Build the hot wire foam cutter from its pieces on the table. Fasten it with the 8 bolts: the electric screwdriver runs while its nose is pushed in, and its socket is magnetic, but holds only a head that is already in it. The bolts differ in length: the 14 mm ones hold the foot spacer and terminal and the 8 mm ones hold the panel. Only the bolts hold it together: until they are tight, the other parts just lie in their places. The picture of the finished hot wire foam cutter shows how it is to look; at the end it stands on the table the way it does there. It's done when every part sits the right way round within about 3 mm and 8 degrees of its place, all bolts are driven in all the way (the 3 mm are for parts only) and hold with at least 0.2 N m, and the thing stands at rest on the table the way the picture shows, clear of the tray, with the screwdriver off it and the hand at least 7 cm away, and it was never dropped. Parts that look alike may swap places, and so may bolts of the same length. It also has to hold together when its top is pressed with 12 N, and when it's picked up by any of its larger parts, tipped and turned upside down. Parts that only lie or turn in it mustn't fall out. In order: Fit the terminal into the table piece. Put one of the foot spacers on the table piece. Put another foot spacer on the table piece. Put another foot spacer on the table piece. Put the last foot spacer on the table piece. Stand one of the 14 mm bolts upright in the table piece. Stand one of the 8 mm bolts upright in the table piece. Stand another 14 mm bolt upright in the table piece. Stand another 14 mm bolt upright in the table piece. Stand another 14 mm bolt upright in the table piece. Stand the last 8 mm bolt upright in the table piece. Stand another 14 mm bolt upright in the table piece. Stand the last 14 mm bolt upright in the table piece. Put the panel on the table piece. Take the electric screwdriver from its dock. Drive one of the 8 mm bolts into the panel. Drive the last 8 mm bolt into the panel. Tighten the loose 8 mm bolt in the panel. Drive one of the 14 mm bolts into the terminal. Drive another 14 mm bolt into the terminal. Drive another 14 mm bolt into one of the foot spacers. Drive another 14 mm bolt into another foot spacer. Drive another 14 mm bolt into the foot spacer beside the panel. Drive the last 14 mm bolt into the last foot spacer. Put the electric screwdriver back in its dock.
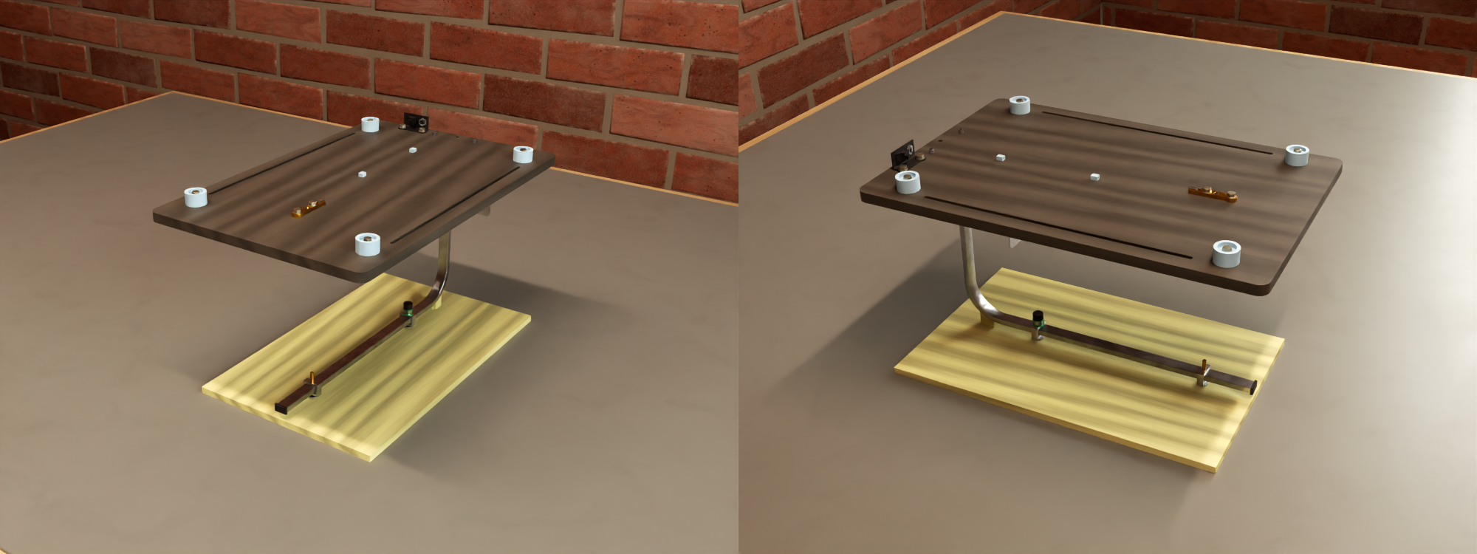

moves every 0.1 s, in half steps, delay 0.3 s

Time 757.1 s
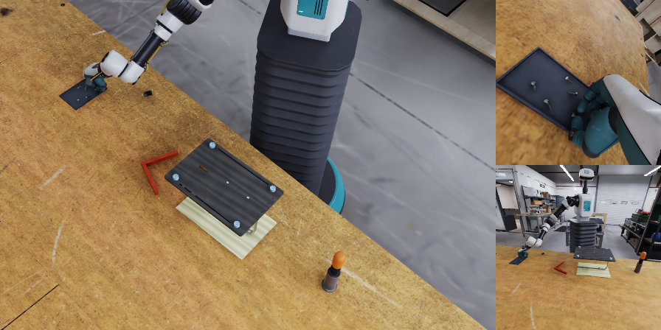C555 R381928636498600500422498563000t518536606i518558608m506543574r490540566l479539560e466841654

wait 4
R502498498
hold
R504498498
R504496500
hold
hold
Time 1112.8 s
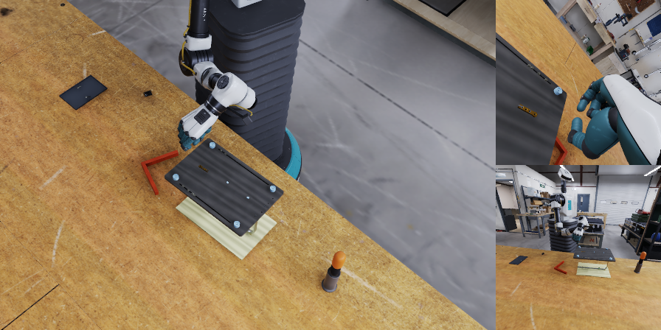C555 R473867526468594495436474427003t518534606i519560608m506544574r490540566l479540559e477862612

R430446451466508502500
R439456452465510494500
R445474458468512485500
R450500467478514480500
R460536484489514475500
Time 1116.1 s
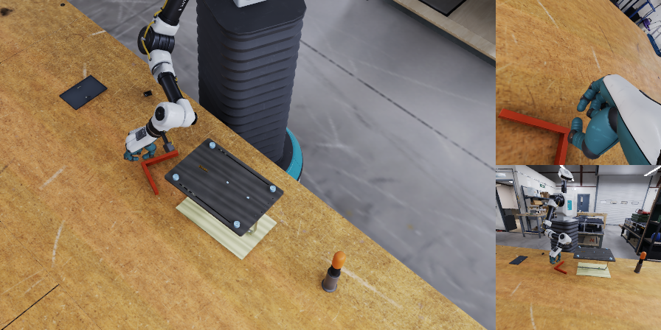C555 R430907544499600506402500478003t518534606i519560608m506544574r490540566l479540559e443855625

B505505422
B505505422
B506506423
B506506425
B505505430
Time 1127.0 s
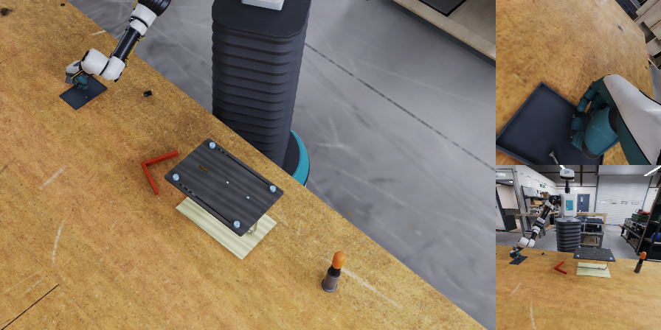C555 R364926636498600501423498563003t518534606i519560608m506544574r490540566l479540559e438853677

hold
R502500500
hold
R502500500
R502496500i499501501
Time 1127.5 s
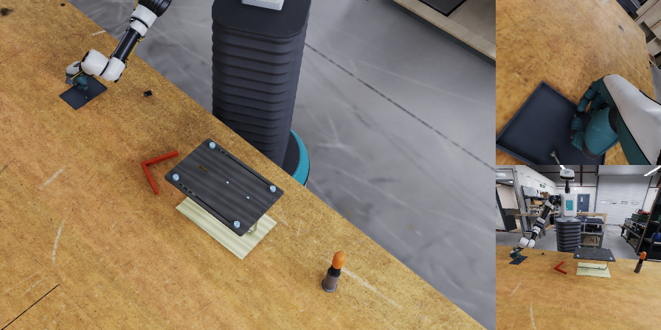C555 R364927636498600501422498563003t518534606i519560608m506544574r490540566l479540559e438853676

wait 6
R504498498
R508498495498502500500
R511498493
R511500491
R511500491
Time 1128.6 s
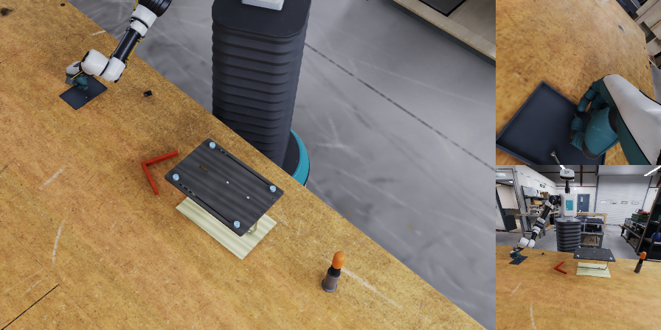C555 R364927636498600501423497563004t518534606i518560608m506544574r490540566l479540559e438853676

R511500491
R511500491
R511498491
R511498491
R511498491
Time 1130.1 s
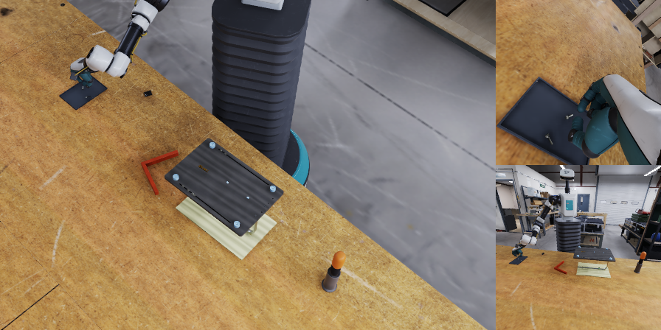C555 R370921635498600500423498564001t518535605i518558606m507544571r490540563l478540557e438852682

hold
hold
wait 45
R500486500500496500500t500503499i500497500m500500499r500501499l500501499
R500468500498488502500i500497499m500500497r500501498l500501498
R498464502498478502500t500499501i500501501m500500503r500500502l500500502
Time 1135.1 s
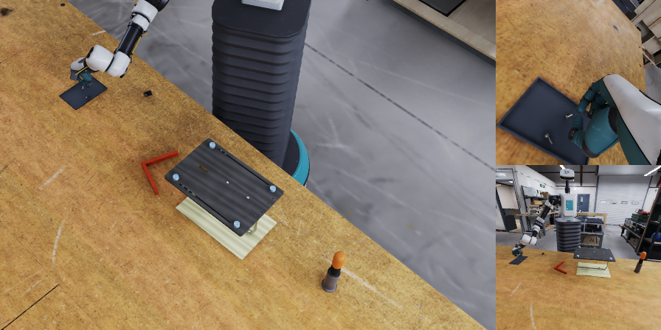C555 R370921635498600500423498564000t518537605i519557606m507544568r490541561l479540555e438852682

R499478506500468502500
R499492506500462502500
R498498504500462502500m500500502r500500502l500500502
R498498504500462502500m500500502r500500502
R498498502500462502500t500499500m500500502r500500502l500500502
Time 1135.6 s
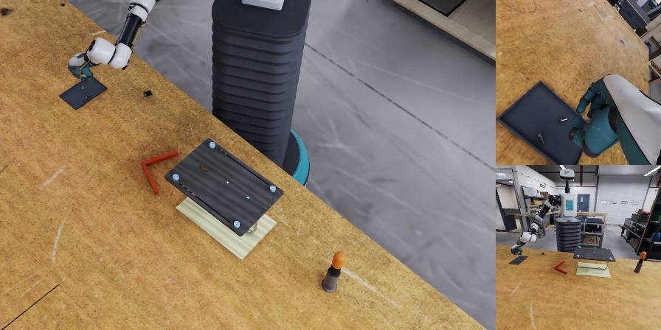C555 R369916635497600500413497550000t518537606i519558607m507544570r490541562l479540556e434848689

R498498502500460502500m500500502r500500502
R498498504500460500500
R498496504502460498500r500499501l500499501
R498496502502462498500
R498498500502464498500
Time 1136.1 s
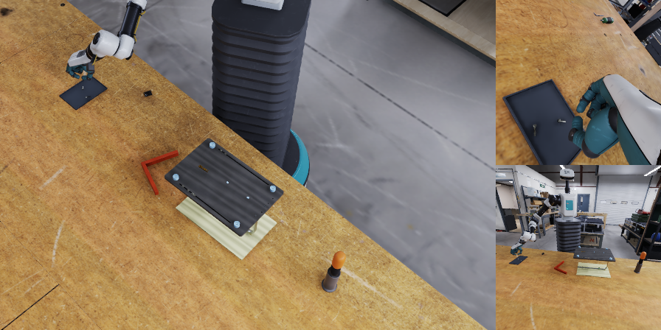C555 R368916637495600498402496518000t518536606i519558607m507544573r490541565l478540559e432842699

R498500502502468498500l501500500
R498502502502474498500
R498506502500482498500
R500510500500490500500
R502514500500496500500
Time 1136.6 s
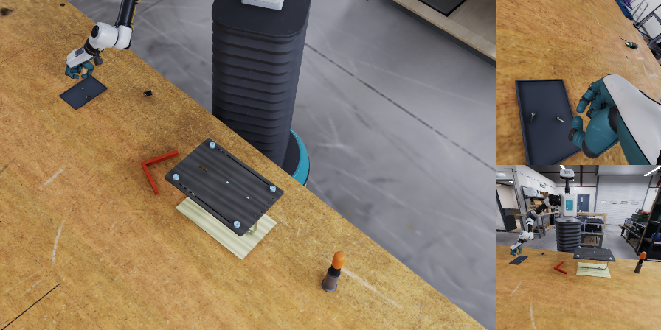C555 R368916638498600499401497487000t518536606i519558607m507544574r490540566l479539560e427832706

R502512498
hold
hold
hold
hold
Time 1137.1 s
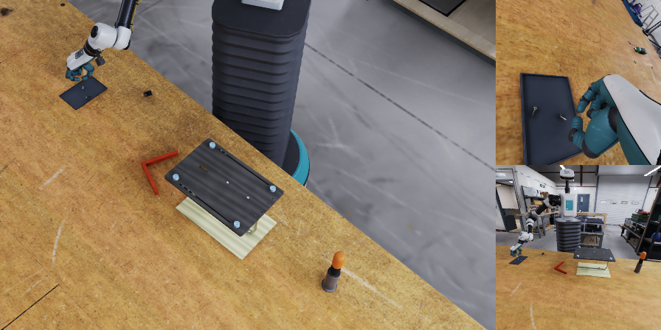C555 R367920638498600499402498480000t518536606i519558607m507544574r490540566l479539560e428834706

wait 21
R502500498500498500500
R501510494500496500500
R503520492500492500500
R503524490500492500500
R501522490500492502500
R501518494500494502500
R504514498
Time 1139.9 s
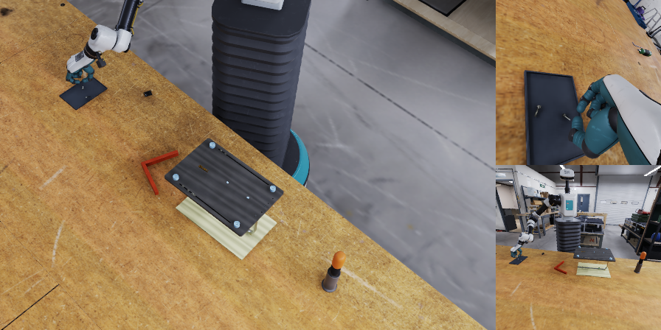C555 R367923637499600499403498476000t518536606i519558607m507544574r490540566l479539560e430837705

R502510500
R502506498
hold
hold
hold
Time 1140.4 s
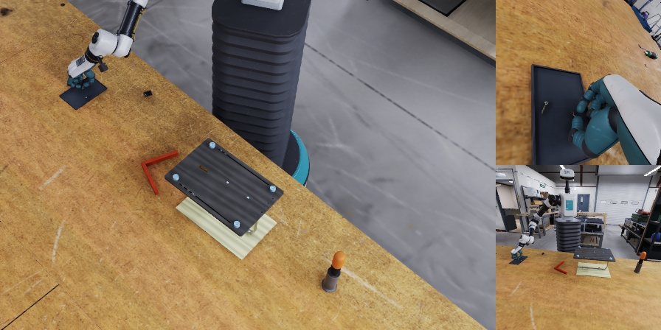C555 R367927636498600498404498473000t518536606i519558607m507544574r490540566l479539560e434842702

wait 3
R502498498
R500500498
hold
R502500498
hold
R502500500
R502500500
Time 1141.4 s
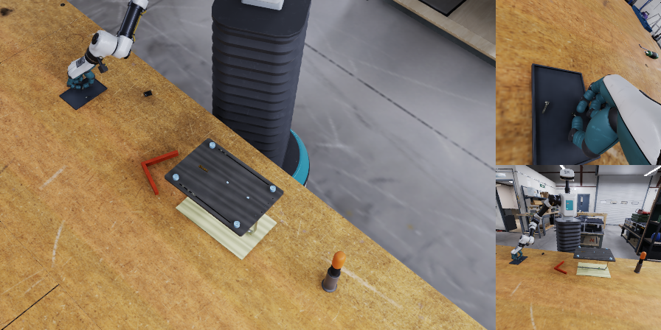C555 R367928636498600498404497473000t518536606i519558607m507544574r490540566l479539560e434843701

hold
R502496500
Rt500500501
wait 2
R502498498
hold
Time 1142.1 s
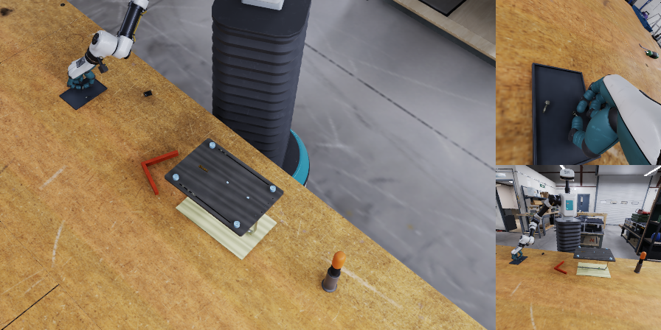C555 R367928636498600498404497473000t518536606i519558607m507544574r490540566l479539560e435843701

Rt500504500i500496500
hold
Ri500495500
Rt500503500i501496500
Rt500503500
Rt500500499i500499499
Rt500501498i500498498m500500498r500500498l500500498
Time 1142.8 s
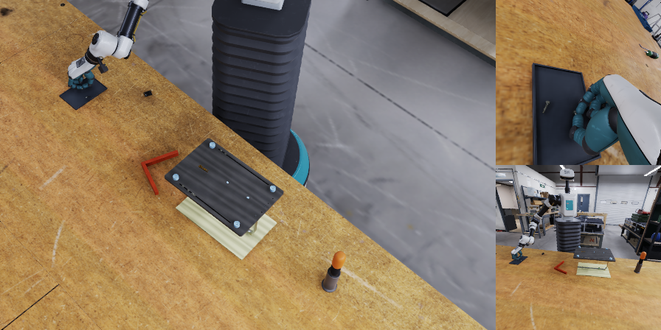C555 R367928636498600498404497473000t518540606i519554608m507544574r490540566l479539560e435843701

Rm500500497r500500497
Rt500503499m500500497r500500497l500500497
Rm500500497r500500497
Rr500501498l500501498
hold
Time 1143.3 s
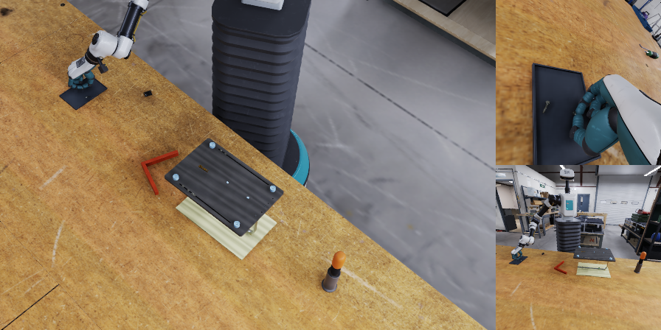C555 R367928636498600498404497473000t518539606i519553607m507544571r490540564l479539558e435843701

Ri500497499r500501499
Rm500500499
hold
hold
hold
hold
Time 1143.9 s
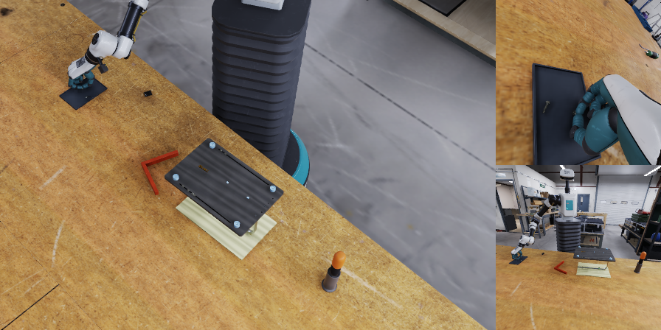C555 R367928636498600498404497473000t517540606i519553608m507544569r490541561l479540555e435843701

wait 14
R502490500
R500470500
R498450500
R498442498t501502499
R502448498
R504456496
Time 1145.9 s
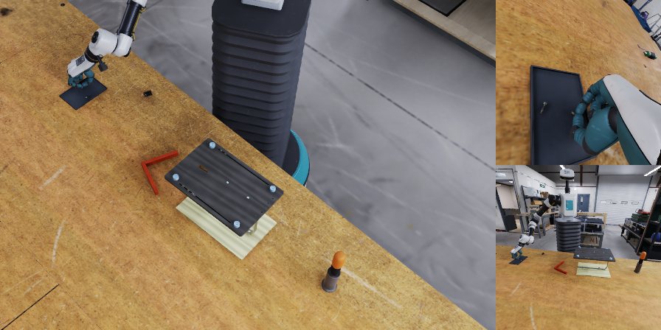C555 R367925636498600498404497473000t517540606i519553608m507544568r490541561l479540555e433841703

R504466496t500502499
R504480498
hold
hold
hold
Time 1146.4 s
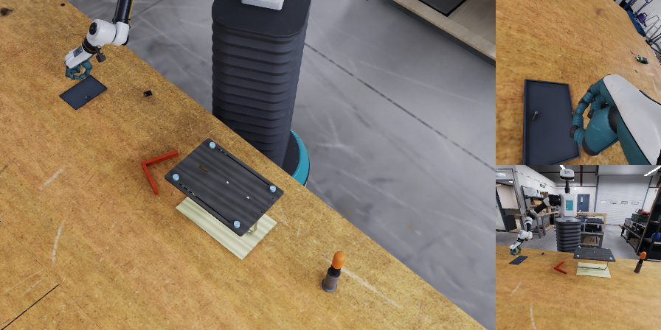C555 R367914636498600498404497473000t518540606i519553608m507544568r490541561l479540555e424828707

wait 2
R502496498 B500500503
B500500511
B500500523
B500500535
B500500545
B500501554
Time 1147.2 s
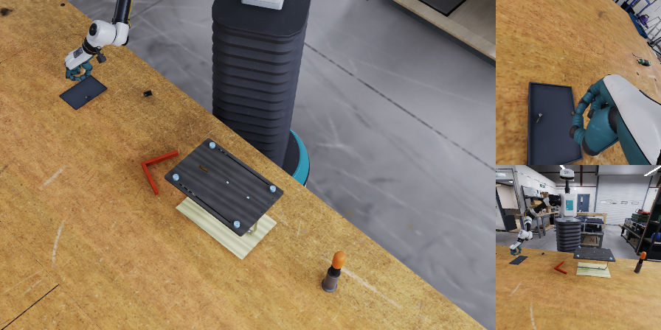C555 R368914632498600498404498471000t518540606i519553608m507544568r490541561l479540555e423827705

B500501562
B500501569
B500500574
B500500577
B500501579
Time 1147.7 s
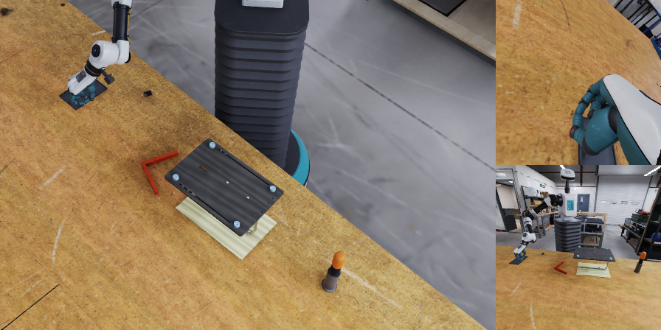C555 R377914601498600498412498453000t518540606i519553608m507544568r490541561l479540555e418827686

B500501579
B499501577
B499500572
B500500568
B500500561
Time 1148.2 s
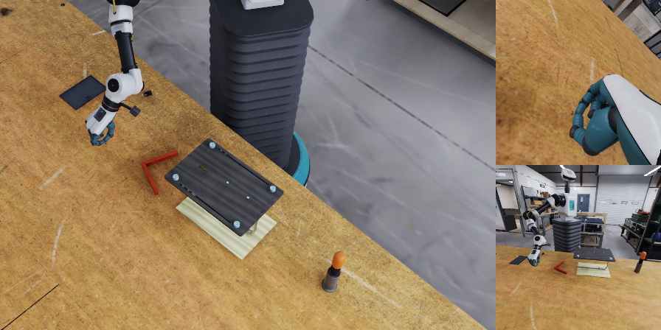C555 R402914559499600498429498430000t518540606i519553608m507544568r490541561l479540555e416827652

B500501552
R502496500 B500501542
B500500532
B500500521
hold
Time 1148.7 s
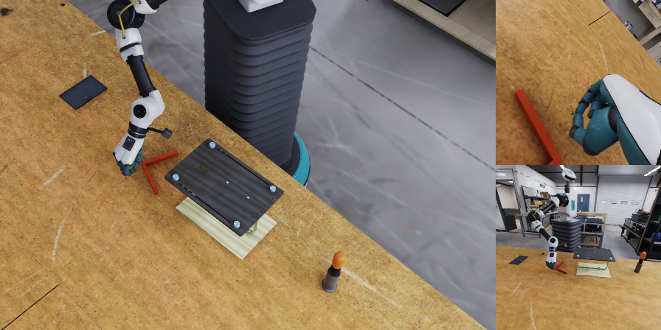C555 R429914533499600498447498415000t518540606i519553608m507544568r490541561l479540555e422827625

hold
hold
hold
Ri501497498
hold
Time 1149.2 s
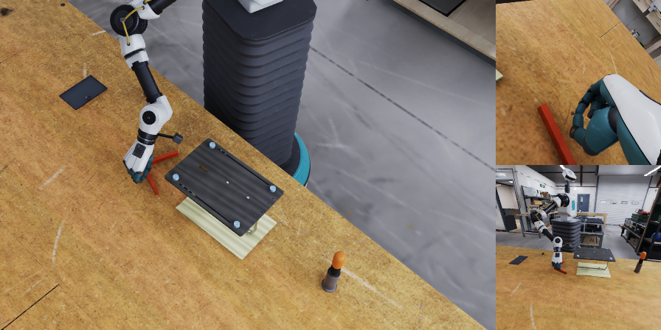C555 R436914528500600498451498413000t518540606i519553608m507544568r490541561l479540555e425827618

hold
hold
hold
hold
hold
